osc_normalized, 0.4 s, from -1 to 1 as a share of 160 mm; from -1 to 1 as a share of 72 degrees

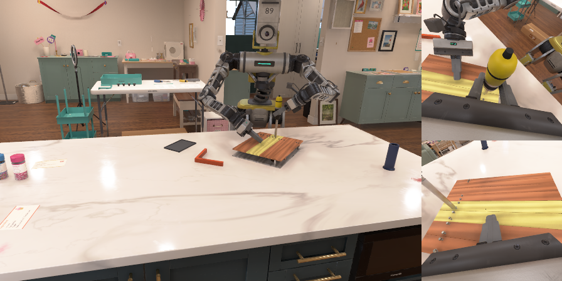R 545 -19 54, 16 80 -58, 98 -19 0, 0. L 462 62 174, -34 -70 -63, -90 43 1, 31. Base. Camera 1980 -114 559, -94 -10 -34, -11 99 2

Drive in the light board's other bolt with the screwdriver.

[0.000, 0.000, 0.000, 0.000, 0.000, 0.000, 0.99, -0.001, 0.004, 0.047, 0.000, 0.000, 0.000, 0.61, 0.000, 0.000, 0.000]
